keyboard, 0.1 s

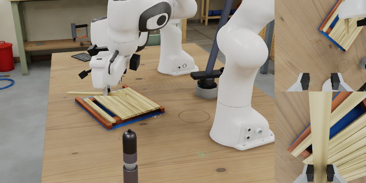R -128 519 1205, 4 99 -12, 21 11 97, 21. L -56 365 977, -8 93 37, 32 -33 89, 36. Camera 625, -1 40 92, 100 2 0

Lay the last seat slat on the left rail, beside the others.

R> d1 f7 s6 i1 e9 l1 x21
